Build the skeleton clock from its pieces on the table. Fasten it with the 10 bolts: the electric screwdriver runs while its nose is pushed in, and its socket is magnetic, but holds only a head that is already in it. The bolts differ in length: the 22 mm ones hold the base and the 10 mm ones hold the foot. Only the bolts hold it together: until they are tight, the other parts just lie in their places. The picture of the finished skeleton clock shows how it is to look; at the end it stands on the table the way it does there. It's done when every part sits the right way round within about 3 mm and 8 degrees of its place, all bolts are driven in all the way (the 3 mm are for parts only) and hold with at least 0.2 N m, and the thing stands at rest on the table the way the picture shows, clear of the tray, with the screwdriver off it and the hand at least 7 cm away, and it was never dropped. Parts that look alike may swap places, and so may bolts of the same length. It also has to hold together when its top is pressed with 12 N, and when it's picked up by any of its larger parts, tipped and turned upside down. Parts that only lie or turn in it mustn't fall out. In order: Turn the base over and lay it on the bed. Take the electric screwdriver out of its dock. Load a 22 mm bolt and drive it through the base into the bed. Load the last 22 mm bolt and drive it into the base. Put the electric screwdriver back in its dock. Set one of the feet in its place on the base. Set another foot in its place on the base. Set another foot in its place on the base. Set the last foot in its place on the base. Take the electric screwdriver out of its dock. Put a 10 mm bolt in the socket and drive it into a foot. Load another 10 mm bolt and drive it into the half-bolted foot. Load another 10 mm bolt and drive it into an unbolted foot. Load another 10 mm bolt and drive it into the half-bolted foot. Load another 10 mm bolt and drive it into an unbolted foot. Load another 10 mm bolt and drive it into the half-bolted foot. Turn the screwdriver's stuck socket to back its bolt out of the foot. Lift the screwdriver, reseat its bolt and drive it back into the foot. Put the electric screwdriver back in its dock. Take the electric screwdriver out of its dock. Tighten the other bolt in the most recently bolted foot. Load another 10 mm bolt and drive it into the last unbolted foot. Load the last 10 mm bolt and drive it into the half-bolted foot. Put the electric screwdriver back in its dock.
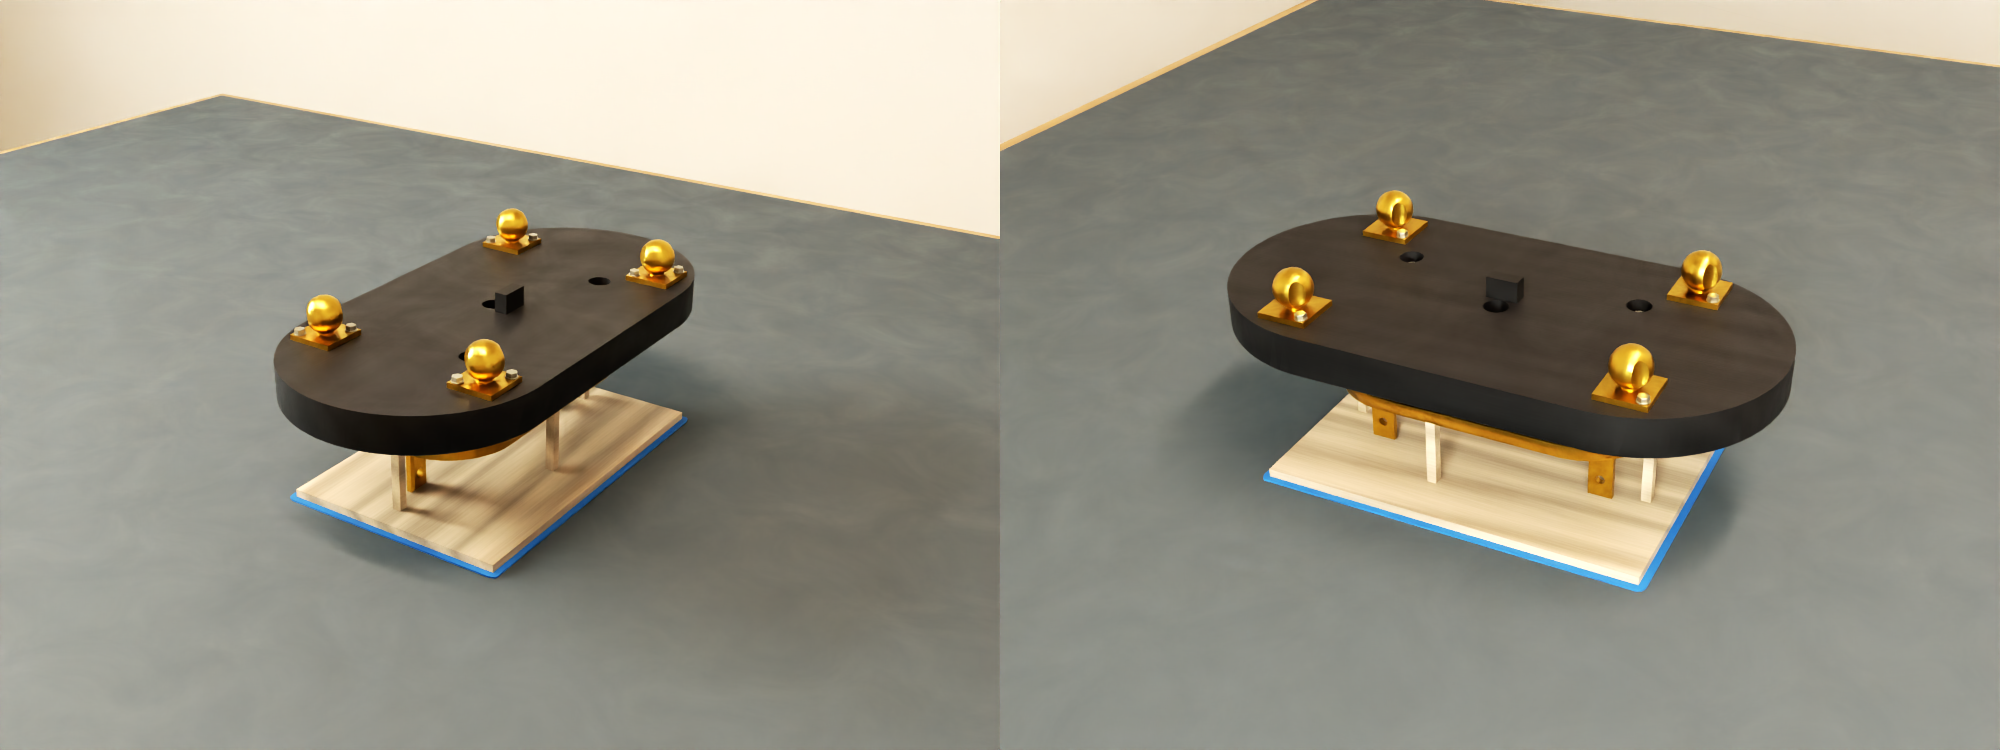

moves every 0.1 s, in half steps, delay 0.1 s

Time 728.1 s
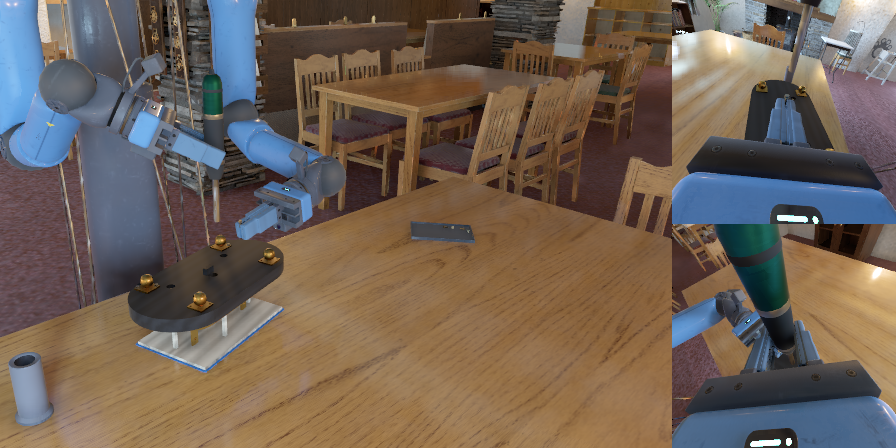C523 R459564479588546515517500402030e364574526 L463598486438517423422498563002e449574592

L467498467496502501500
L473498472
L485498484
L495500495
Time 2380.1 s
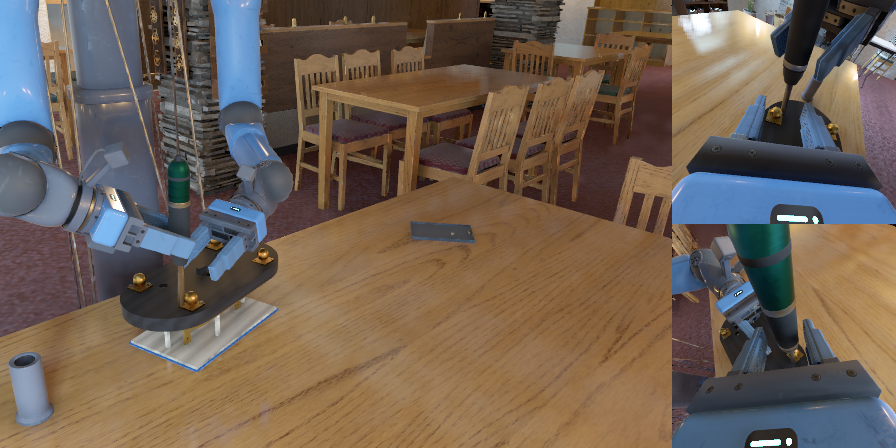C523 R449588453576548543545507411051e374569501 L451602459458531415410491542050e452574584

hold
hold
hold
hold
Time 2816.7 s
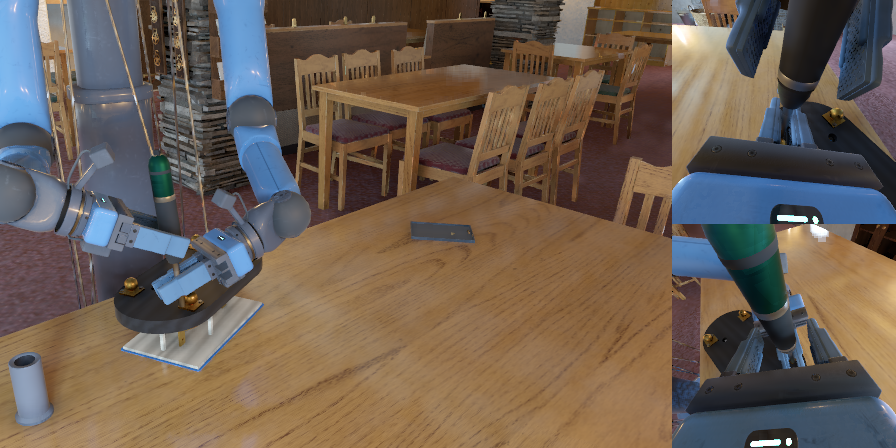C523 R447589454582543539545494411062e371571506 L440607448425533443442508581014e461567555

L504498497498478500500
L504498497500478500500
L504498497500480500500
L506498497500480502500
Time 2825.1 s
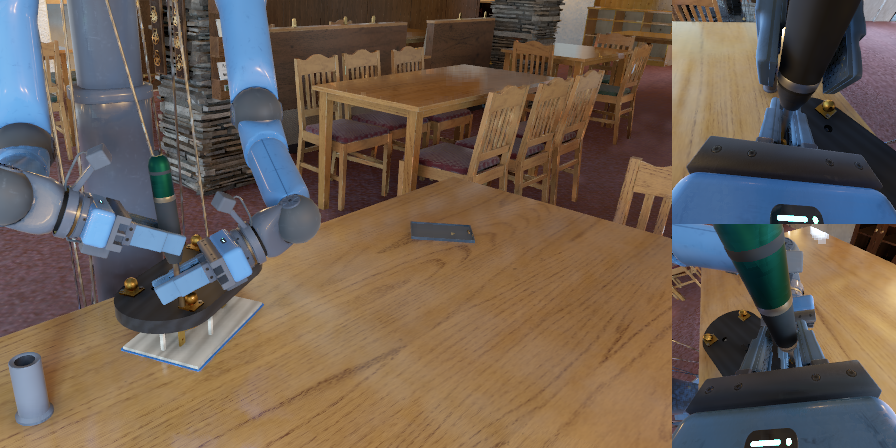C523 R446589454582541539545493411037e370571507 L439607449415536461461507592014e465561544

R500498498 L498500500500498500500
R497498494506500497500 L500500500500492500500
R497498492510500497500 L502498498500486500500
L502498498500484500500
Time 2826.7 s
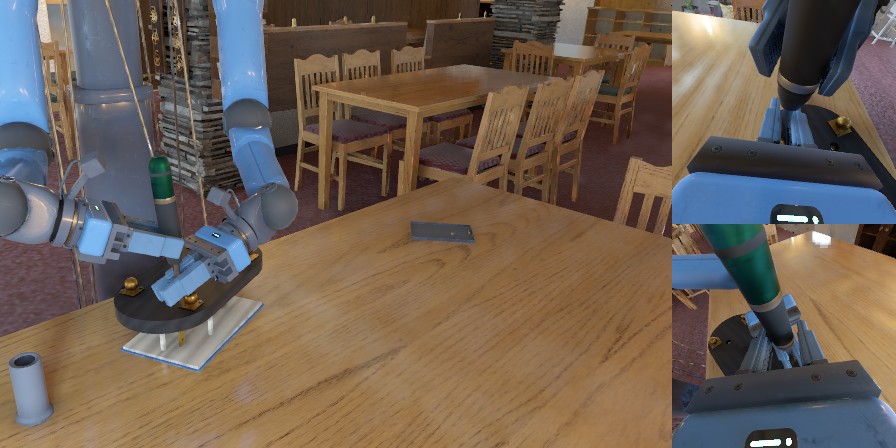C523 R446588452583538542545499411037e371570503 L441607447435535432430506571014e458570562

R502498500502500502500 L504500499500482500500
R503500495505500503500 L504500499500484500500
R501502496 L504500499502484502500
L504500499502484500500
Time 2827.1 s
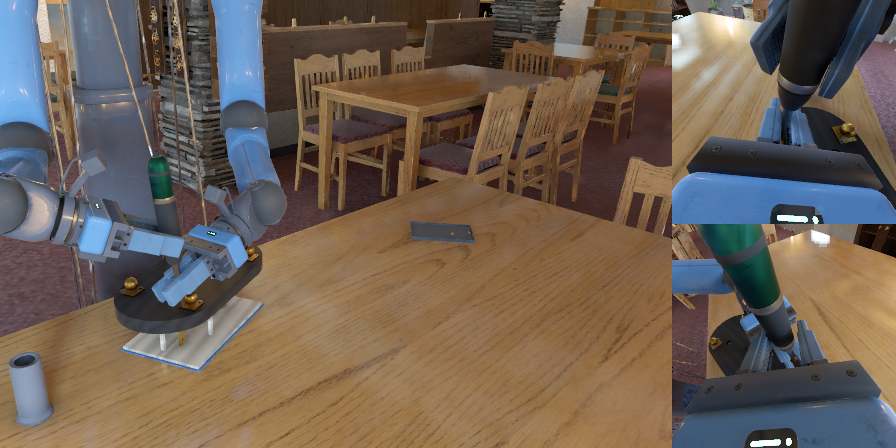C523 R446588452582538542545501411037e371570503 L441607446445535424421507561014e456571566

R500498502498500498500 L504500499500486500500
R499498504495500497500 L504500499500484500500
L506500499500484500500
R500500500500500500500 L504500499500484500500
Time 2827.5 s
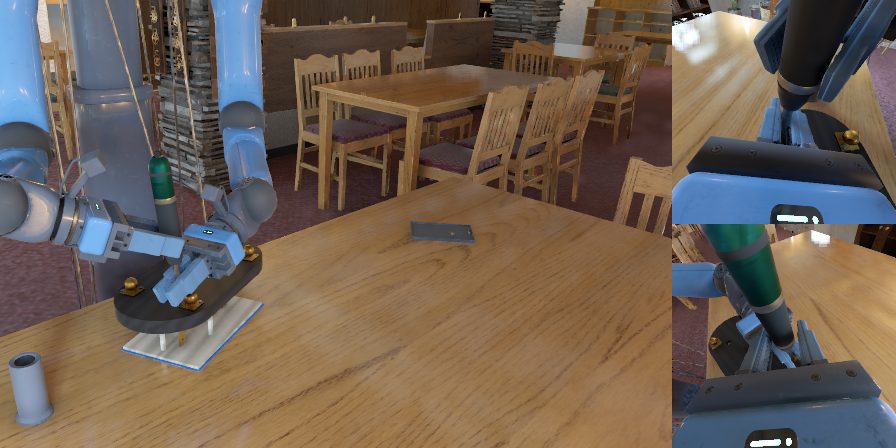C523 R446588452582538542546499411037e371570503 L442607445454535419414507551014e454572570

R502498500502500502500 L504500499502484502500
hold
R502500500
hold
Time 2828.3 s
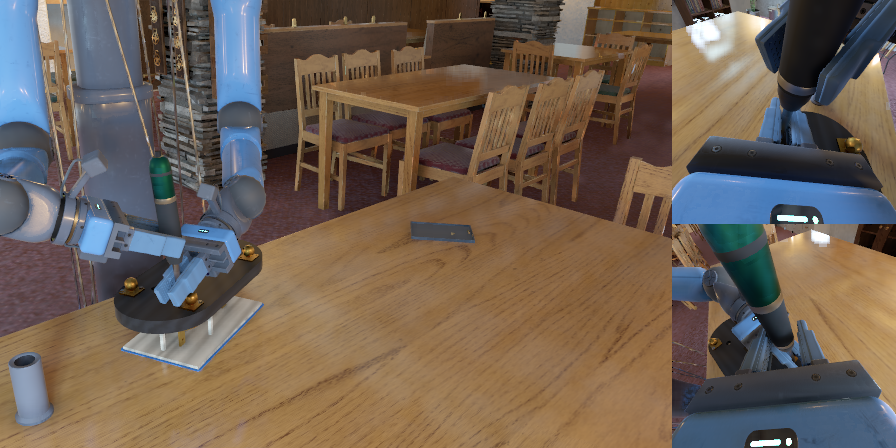C523 R447588452582538542545500411037e371570503 L443607445462535414410507543014e453573573

R500498500500500500525 L500500500500498500514
L500500500500500500509
R500500500 L500500500502500502500
hold
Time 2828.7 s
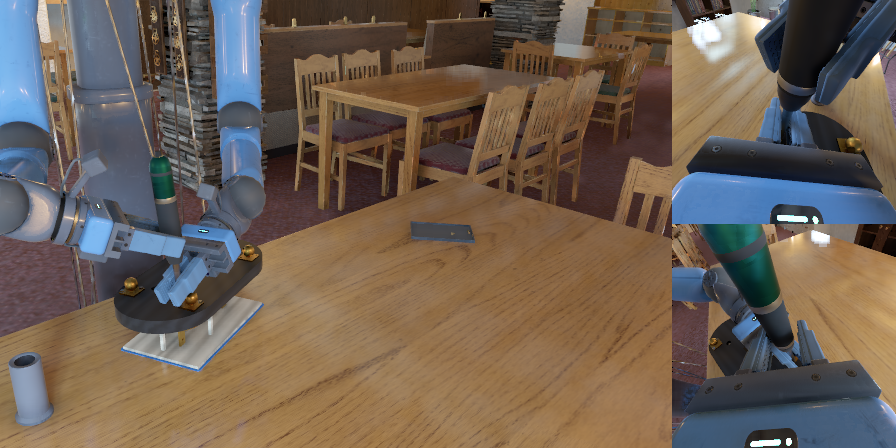C523 R447588452582538542545500411041e371570503 L443607445463535414410508542014e453573573

hold
hold
hold
hold
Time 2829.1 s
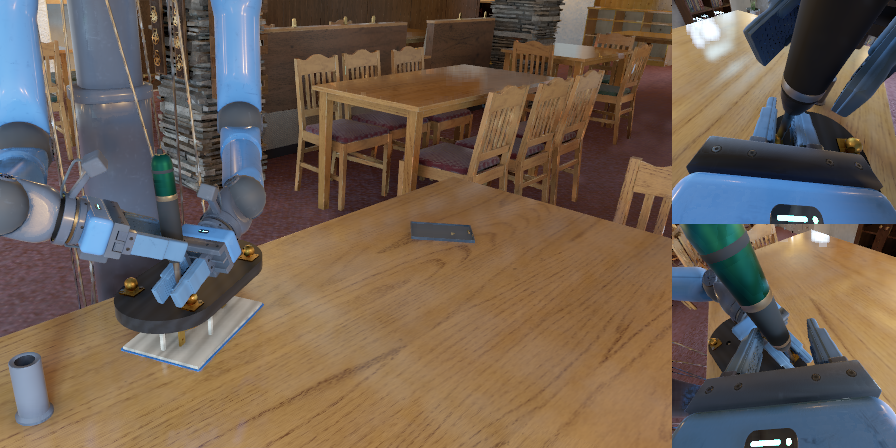C523 R447588452582538542545500411062e371570503 L443607445463536414410506542023e453573573

R501500504498500500500
R501500506496500501500 L496500501500508500500
R499500504496500501500 L492500503500522500500
R499500504496500501500 L493500505500530500500
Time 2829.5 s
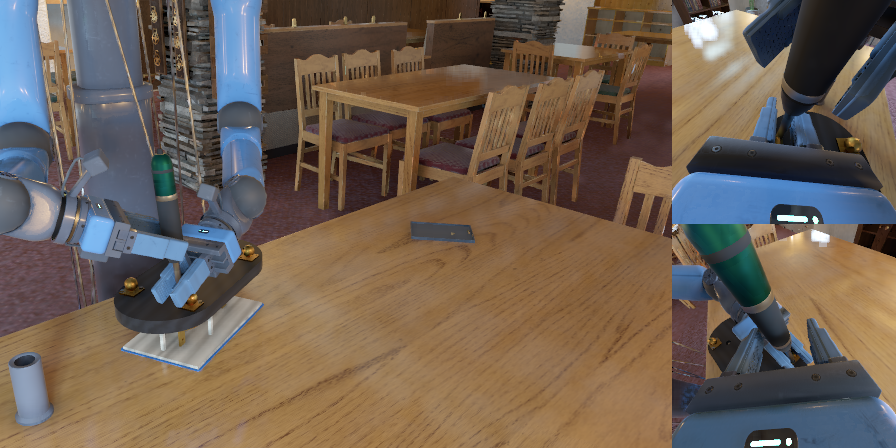C523 R447588453582539542545499411062e371571504 L443607445461536415411506544023e454573572

R500502502494500501500 L495500507502532500500
L493500507502532500500
L493498505500532500500
L493498505500532500500
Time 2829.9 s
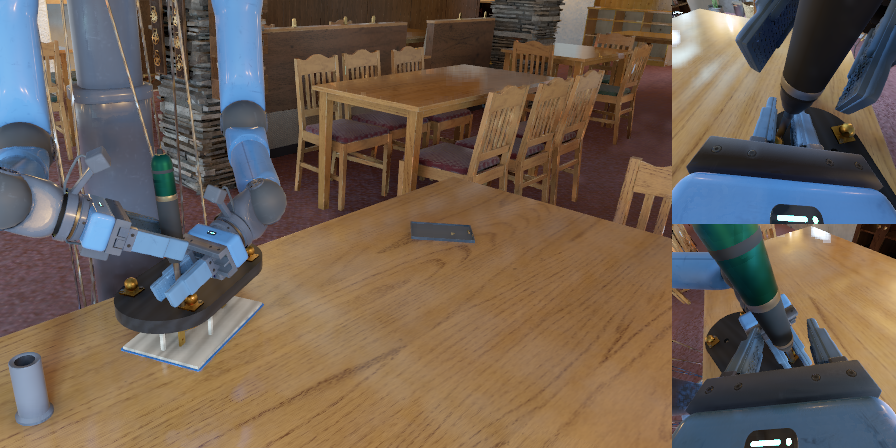C523 R447589453582541540545497411062e371571505 L441607446442536427423506564023e457571565

L493498505502532500500
L495500507502532500500
L495502509502532500500
L495502509502532500500
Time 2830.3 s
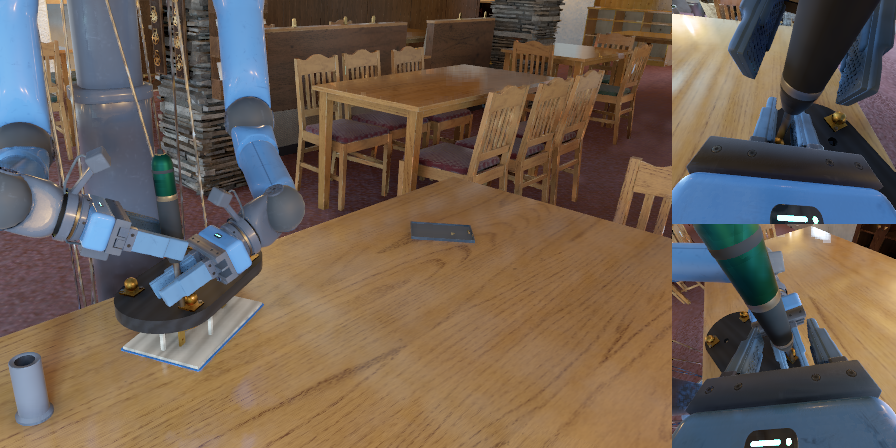C523 R447589453582541540545496411062e371571505 L440607448426536443441506580023e461567555

L497500509502532500500
L499498506502524500500
L499498504
hold
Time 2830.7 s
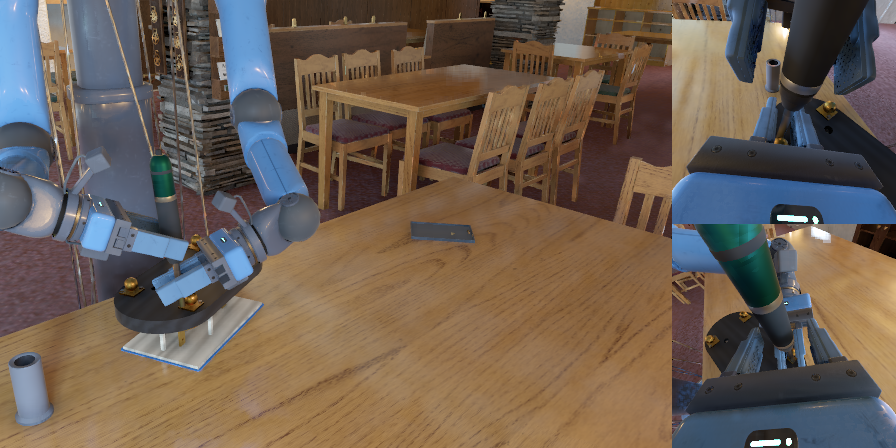C523 R447589453582541540545497411062e371571505 L439607449416537461460506591023e465561544

hold
hold
R500500502
L500500500500502500500
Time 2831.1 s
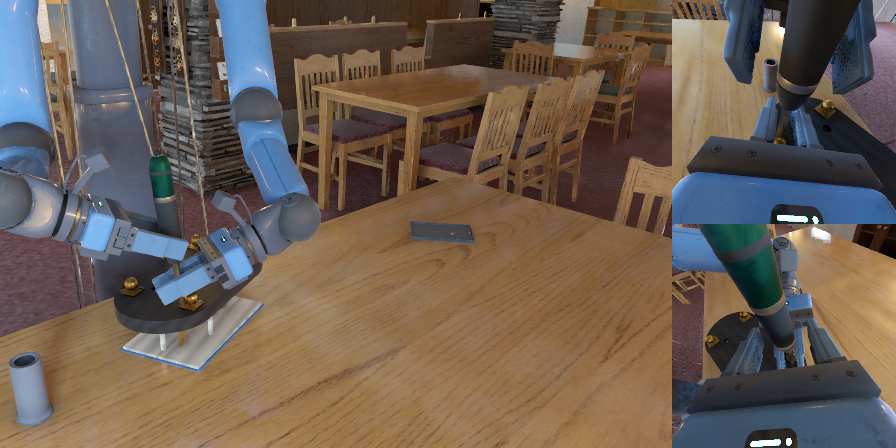C523 R447589453582541540545496411062e371571505 L439607450415537461460506592023e465561544

hold
hold
hold
hold
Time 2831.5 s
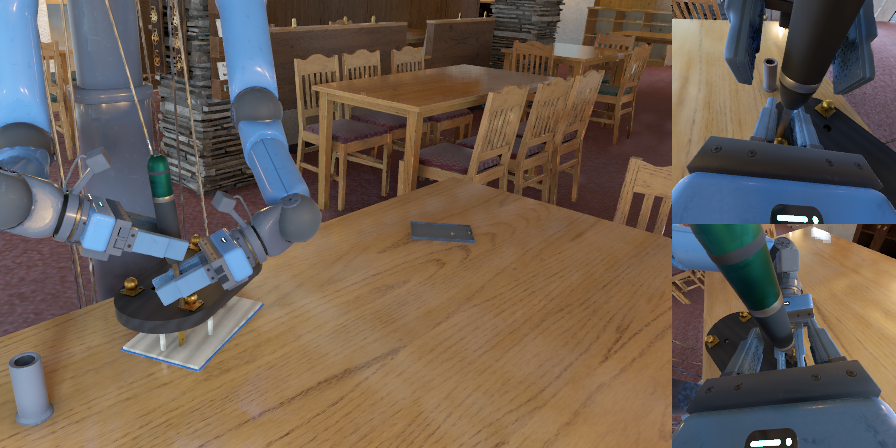C523 R447589454582541540545497411062e371571505 L439607449415537462461505592023e465561544

hold
hold
hold
L500500500
hold
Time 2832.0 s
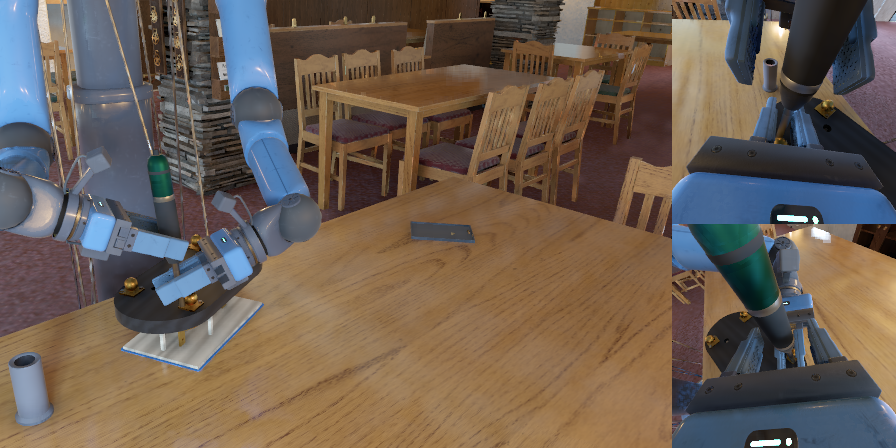C523 R447589454582541540545497411062e371571505 L439607449415537462461506592023e465561544

hold
hold
hold
hold
hold
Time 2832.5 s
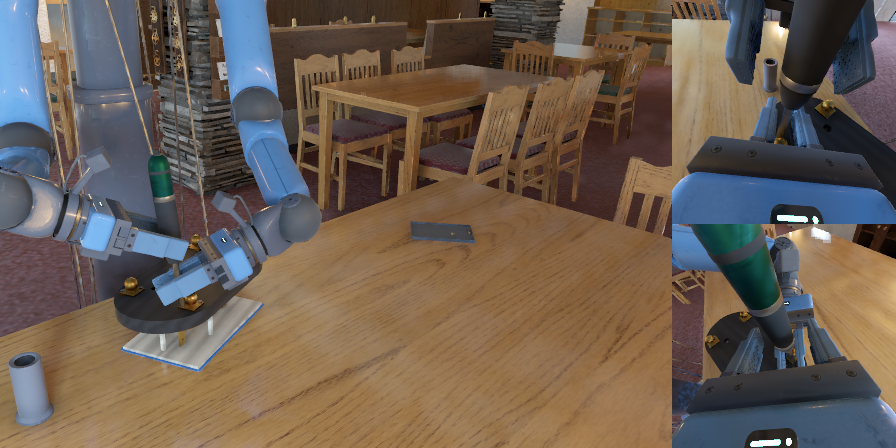C523 R447589454582541540545497411062e371571505 L439607449415537462461506592023e465560544

hold
hold
hold
hold
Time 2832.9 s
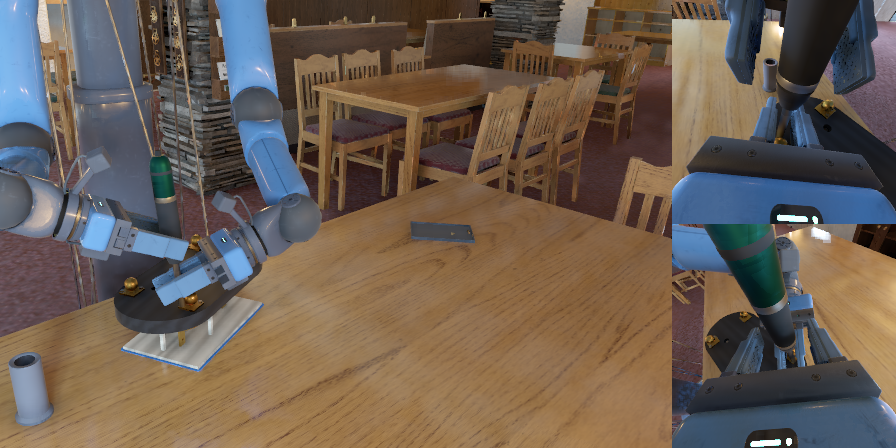C523 R447589454582541540545497411062e371571505 L439607449415537462461506592023e465560544

hold
hold
hold
hold
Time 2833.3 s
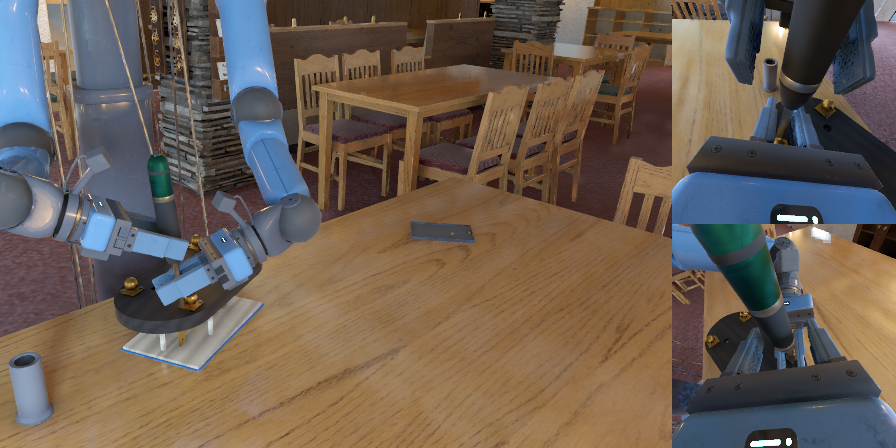C523 R447589454582541540545497411062e371571505 L439607449415537462461506592023e465560544

hold
hold
hold
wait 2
R500498500500500500488
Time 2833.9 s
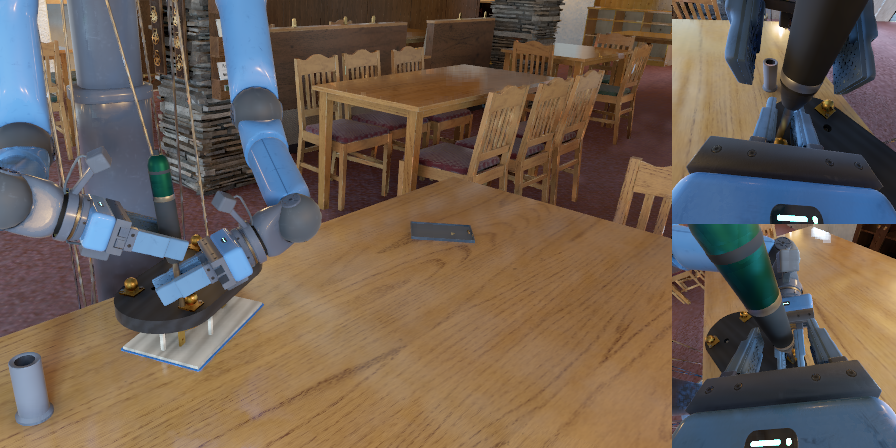C523 R447589454582541540545497411062e371571505 L439607449415537462461506592023e465560544

R498498500498500498500
R496500503496500499475 L500500500498500498500
R499500504496500499500
R499500504495500497500
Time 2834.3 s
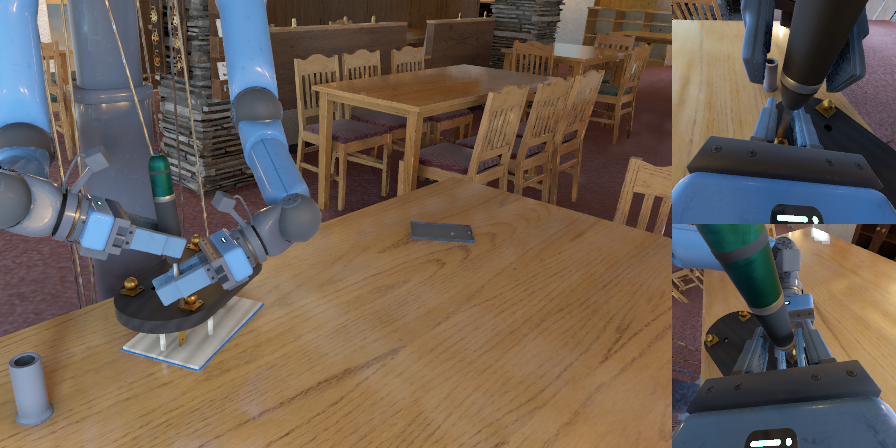C523 R446589454582541539545494411041e371571505 L439607449415537462461507592023e465561544

hold
hold
hold
L500498500500500500477
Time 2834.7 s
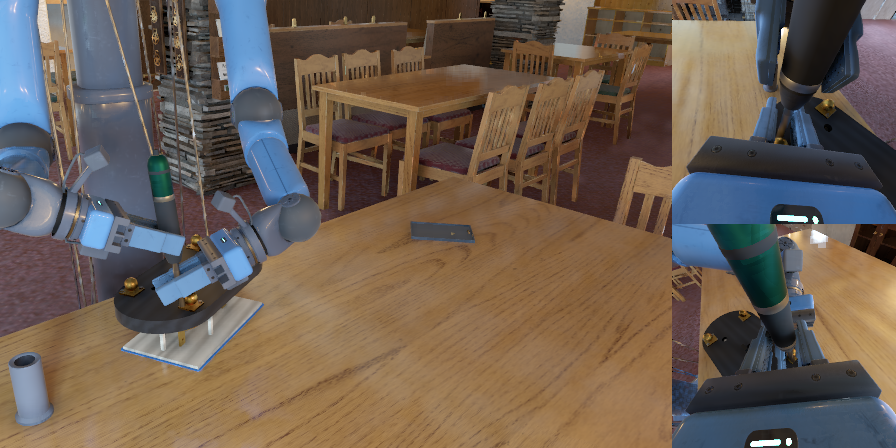C523 R446589454583540539545492411037e370571506 L439607449415537462461507592023e465561544

hold
hold
L500500500
hold
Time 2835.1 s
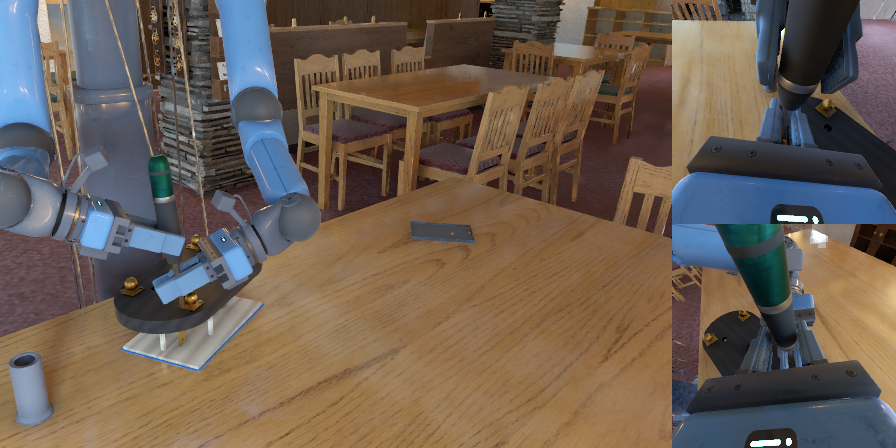C523 R446589454583540539545492411037e370571506 L439607449415537462461507592014e465561544

hold
hold
hold
R500498498502500500500 L500500500500496502500
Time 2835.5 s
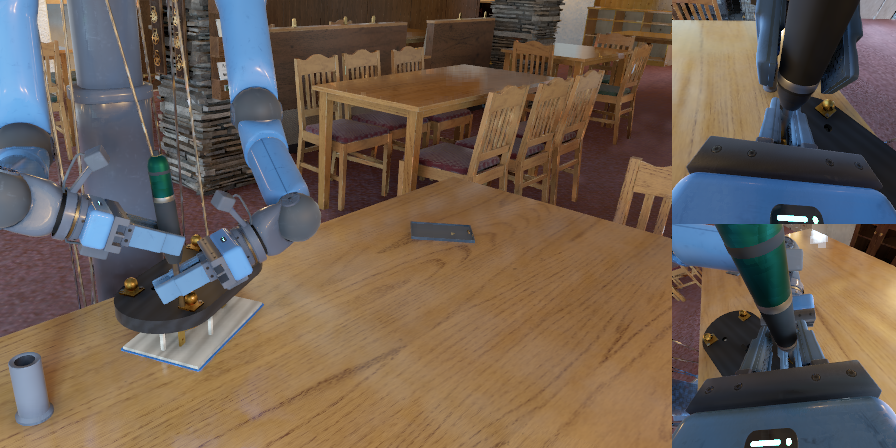C523 R446589454583540539545492411037e370571506 L439607449415537462461507592014e465561544

R499498494508500499500 L500500498500488500500
R499498492510500498500 L500502498500484500500
R499498494 L500502498500486500500
R500498498502500502500 L499502496500486500500
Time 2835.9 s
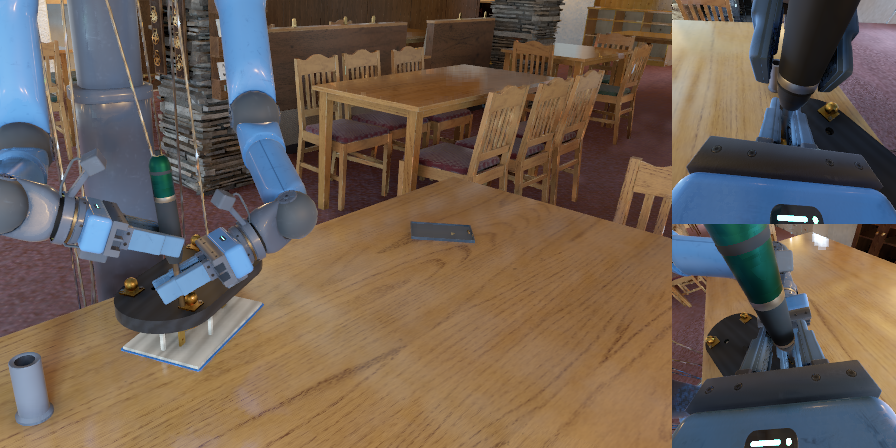C523 R446589453583538541545497411037e371571505 L439607449419537454453507588014e464563548

L499500496500484500500
R500498498502500500500 L502500498500484502500
R499500496504500501500 L502500498500484502500
R501500496507500503500 L501502496500484502500
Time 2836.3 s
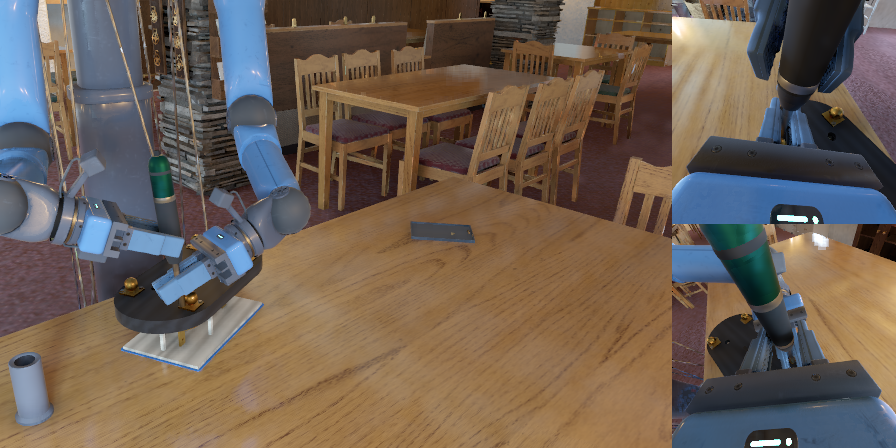C523 R446588453583538541545498411037e371571504 L440607448425537445444507582014e462566553

R503500495 L501502496500484500500
R501500496502500502500 L502502498500484500500
R500500500500500500500 L502502498500482500500
R500500502498502498500 L502500498500484500500
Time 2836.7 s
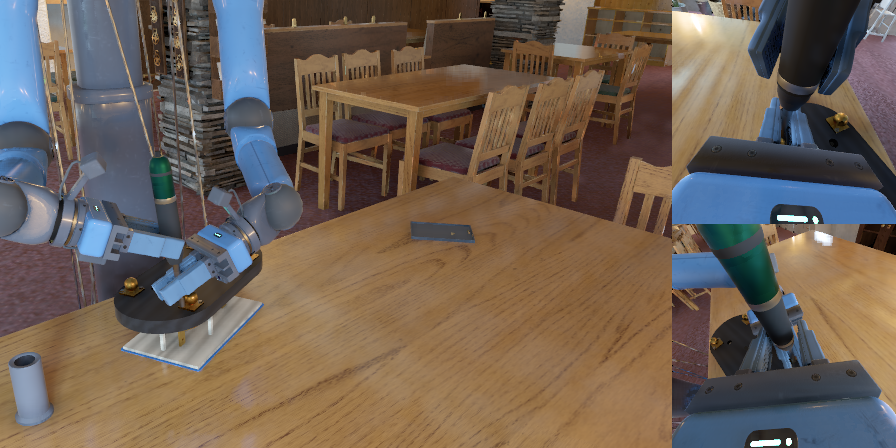C523 R446589452582538543546502411037e371570502 L440607447432537437434506575014e460568558

R499500504495502497500 L502500498498484498500
L502500498500484500500
R502498500502500502500 L502500498500484500500
R503498495505500503500 L502500498500484502500
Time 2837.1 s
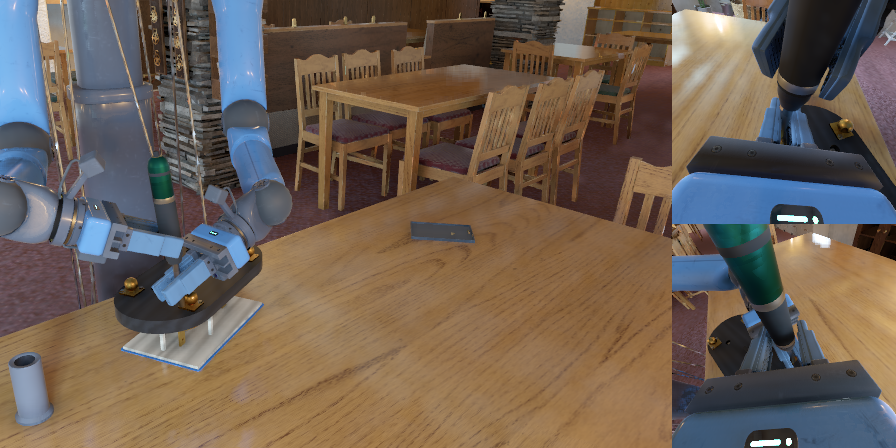C523 R446589453583537542545499411037e371571504 L441607446440537429425507566014e457570564

R503500493505500503500 L502502498500484502500
L502502498500484500500
R500498498498500500500 L502502500500484500500
R500498500496500499500 L502502500500486500500
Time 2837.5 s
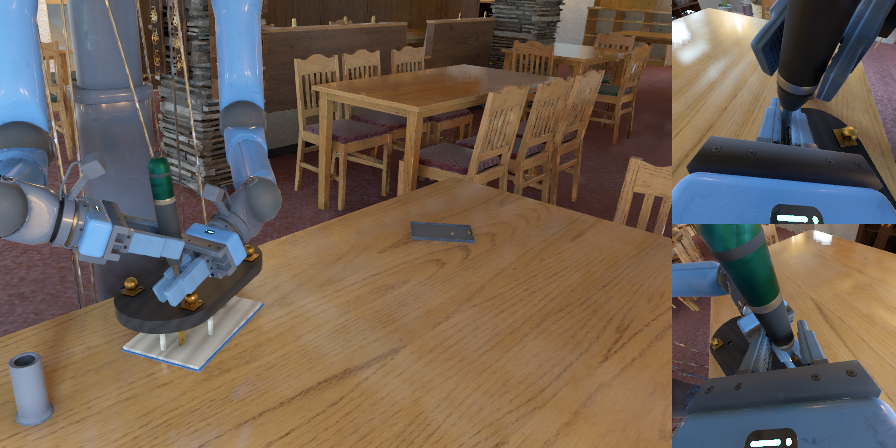C523 R446588452582538543546502411037e372570502 L442607446450537422417507556014e455571568

R500498502495500497500 L502502500500486500500
L502502500500484500500
R500500500502500502500 L504500497500484502500
R502500498 L502500500498488502500
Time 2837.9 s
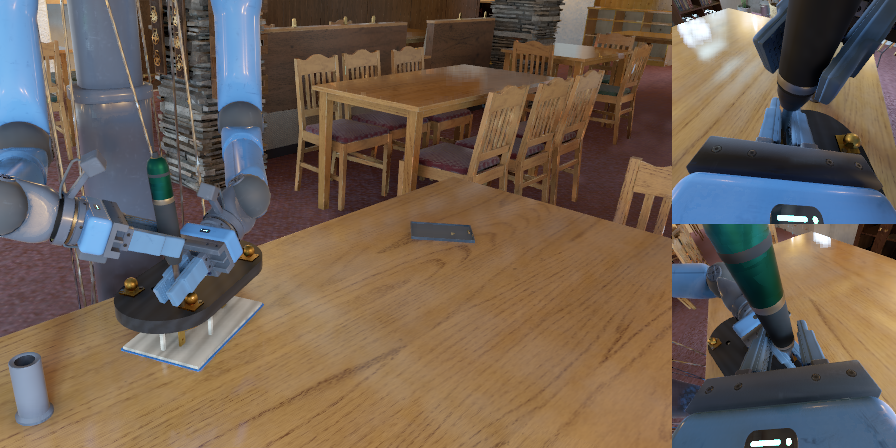C523 R446588452582538542546500411037e371570503 L443607445459537417412507546014e454572571

L502500500498492500500
hold
hold
hold
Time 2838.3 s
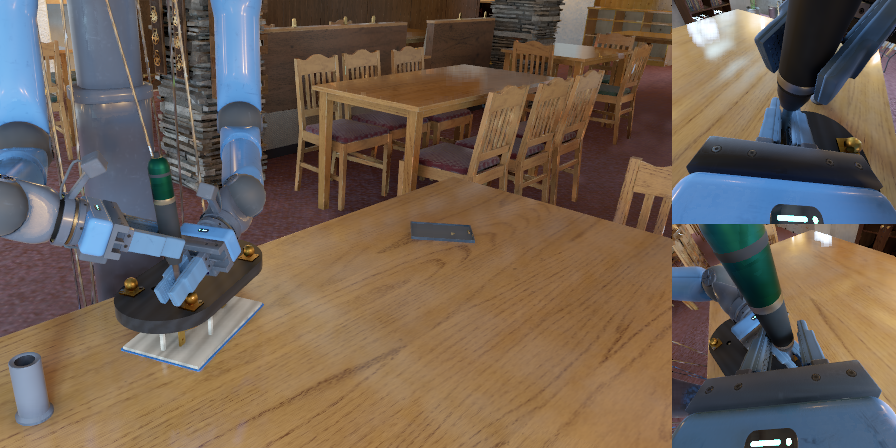C523 R447588452582538543546501411037e372570502 L443607445463536415410507542014e453573573

hold
hold
R500498498502500500525 L498500500500500502514
L500500500500500500509
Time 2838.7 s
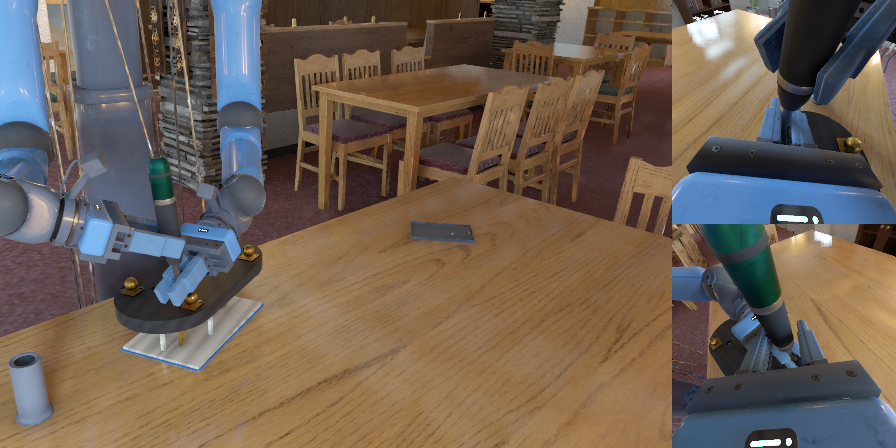C523 R447588452582538543546501411037e372570502 L443607445463536415410507542014e453573573

hold
R500500500
hold
hold
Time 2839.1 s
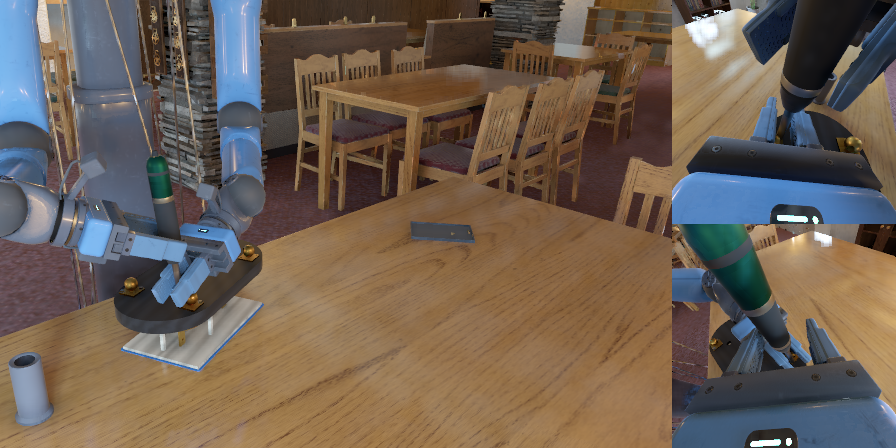C523 R447588452582537543546502411062e372570502 L443607445463537415410507542023e453573573

hold
R500500502498500500500
L498500500500502502500
R501500504498500502500 L496500503502514502500
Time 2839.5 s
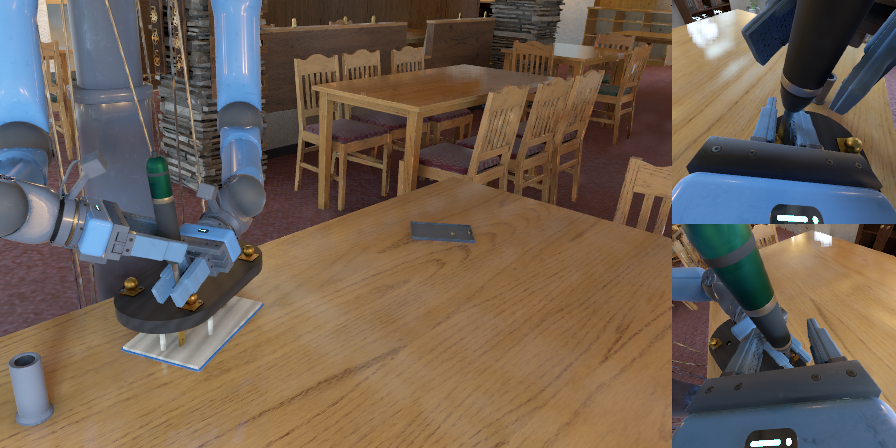C523 R447588452582538543546501411062e372570502 L443607445462536415410507543023e453573573

L494502503502526500500
R500500502 L492502503502530500500
R500502502498500500500 L493500505504532501500
L493500507504532501500
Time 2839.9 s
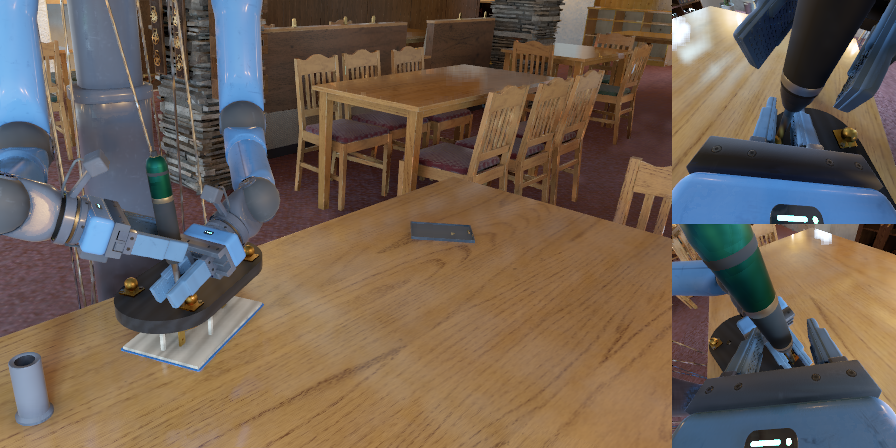C523 R447588452582539542546501411062e372570503 L441607446447537424419506559023e455572568

L493500507502532502500
L493500507502532502500
L495500507504532499500
L495500507504532499500
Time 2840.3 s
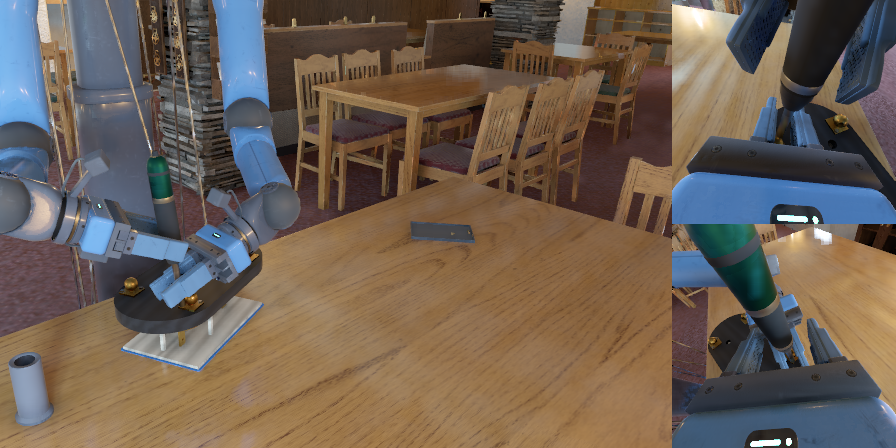C523 R447589453582539542546500411062e371570503 L440607447430538439436504576023e459569559

L495498507504532501500
L495498509504532501500
L495498509504530499500
L497498507502518500500
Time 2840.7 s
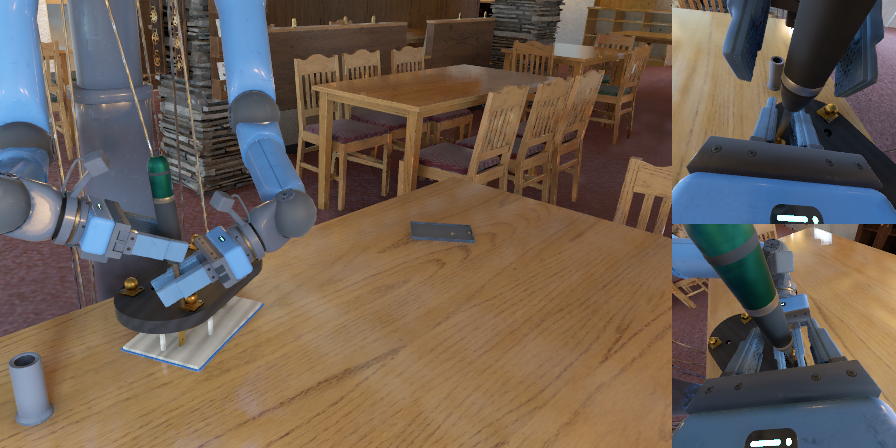C523 R447589452582539542546500411062e371570503 L439607449418539459456501590023e464563548

L498498502500506500500
R500498502
hold
L500500500
